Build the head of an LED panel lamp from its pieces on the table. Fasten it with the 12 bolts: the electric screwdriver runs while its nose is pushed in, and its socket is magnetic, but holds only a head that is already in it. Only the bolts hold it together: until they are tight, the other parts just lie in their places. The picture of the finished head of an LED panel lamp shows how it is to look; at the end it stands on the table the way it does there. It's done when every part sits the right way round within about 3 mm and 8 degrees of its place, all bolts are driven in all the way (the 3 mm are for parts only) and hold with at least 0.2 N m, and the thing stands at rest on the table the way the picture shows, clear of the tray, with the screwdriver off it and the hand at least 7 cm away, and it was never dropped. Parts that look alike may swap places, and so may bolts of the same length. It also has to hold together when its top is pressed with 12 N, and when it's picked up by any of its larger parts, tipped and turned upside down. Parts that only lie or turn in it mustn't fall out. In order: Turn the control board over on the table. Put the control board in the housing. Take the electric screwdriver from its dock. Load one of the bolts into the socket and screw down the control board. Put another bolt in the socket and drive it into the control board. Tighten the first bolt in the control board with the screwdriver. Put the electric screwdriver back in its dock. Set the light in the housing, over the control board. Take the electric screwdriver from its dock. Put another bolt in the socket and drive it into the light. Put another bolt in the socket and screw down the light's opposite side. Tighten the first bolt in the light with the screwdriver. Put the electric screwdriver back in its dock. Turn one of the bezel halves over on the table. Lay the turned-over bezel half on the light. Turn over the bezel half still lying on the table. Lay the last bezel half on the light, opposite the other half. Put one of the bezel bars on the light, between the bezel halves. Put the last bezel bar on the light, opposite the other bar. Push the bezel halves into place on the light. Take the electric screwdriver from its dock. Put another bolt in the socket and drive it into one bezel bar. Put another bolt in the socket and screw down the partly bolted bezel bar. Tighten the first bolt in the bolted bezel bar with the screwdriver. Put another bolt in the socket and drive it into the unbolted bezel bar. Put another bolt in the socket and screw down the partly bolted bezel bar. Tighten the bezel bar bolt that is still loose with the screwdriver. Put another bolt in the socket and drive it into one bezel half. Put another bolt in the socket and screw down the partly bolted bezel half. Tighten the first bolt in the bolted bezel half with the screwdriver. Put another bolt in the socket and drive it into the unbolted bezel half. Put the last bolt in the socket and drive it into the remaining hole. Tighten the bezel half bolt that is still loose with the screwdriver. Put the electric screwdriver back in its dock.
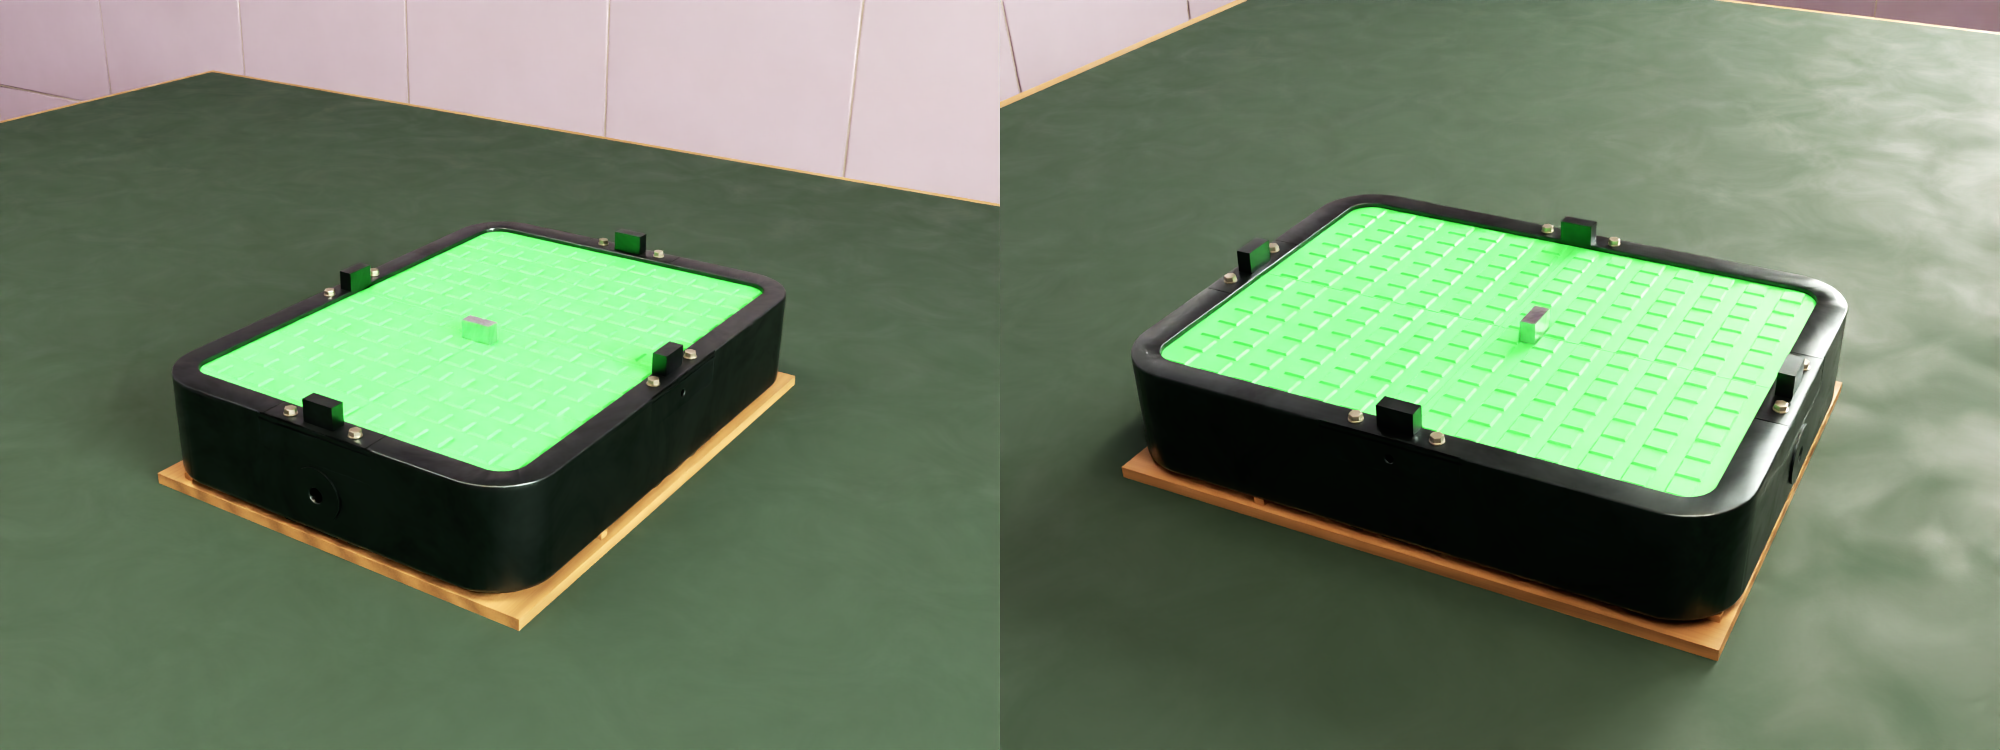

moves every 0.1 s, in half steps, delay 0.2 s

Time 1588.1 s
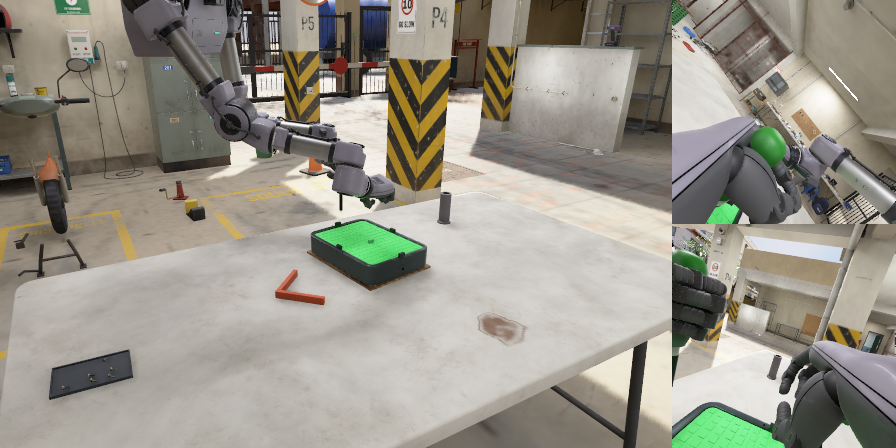C522 R522617591509583554573457554001t515535608i522558609m505544574r489540566l473538560e430552560 L491592602468498405405502532000t515478623i519471615m505457577r489461575l473464573e409565669

L500504498
L503508495
L504514493
L504520493502502499500
L501522494
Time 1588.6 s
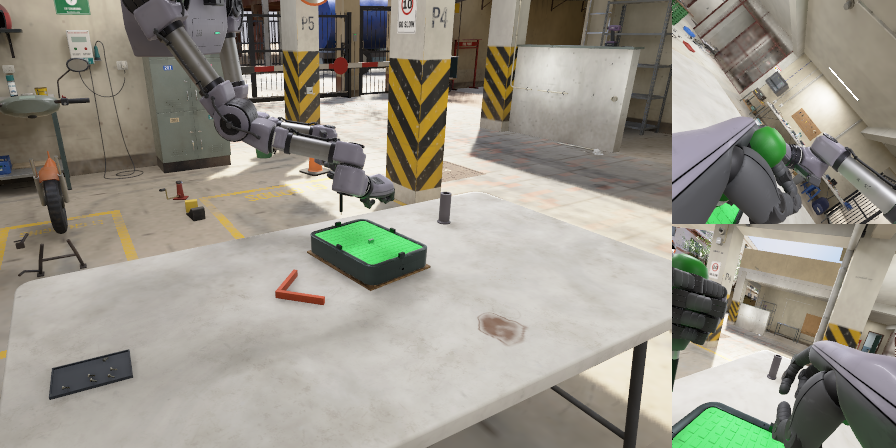C522 R522617591509583554573457554001t515535608i522558609m505544574r489540566l473538560e430552560 L492593601468498405405502532000t515478623i519471615m505457577r489461575l473464573e411565669

L501522496i499516486
L500520498
L502514500
hold
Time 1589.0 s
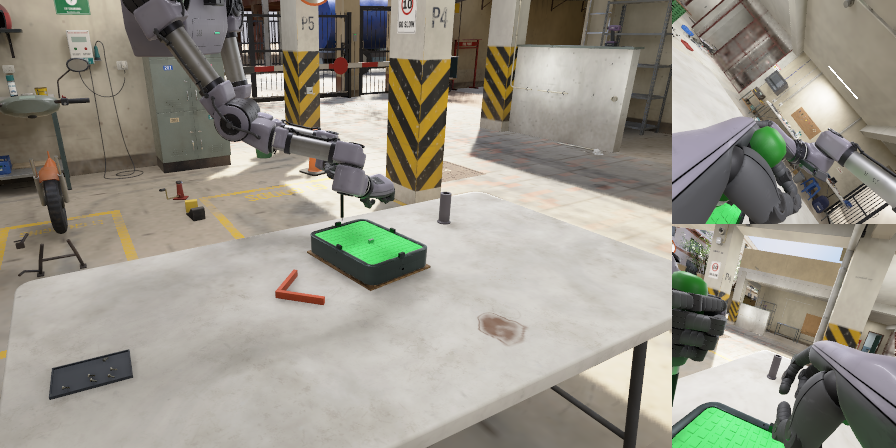C522 R522617591509583554573457554001t515535608i522558609m505544574r489540566l473538560e430552560 L492598600467499406406502533000t515478623i519471615m505457577r489461575l473464573e414564668

Li499516486
hold
hold
hold
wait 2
